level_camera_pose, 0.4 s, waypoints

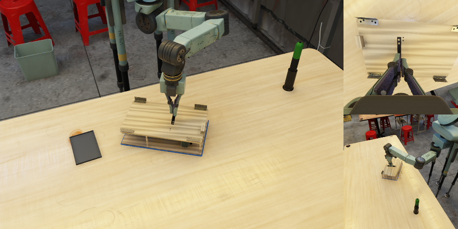R -16 826 915, 0 100 1, -99 -1 15, 0. Base. Camera 1713, -2 68 73, 100 3 0
R496706479500600501401499515000 B500500500

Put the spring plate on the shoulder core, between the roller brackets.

R494707477500600500402500521000
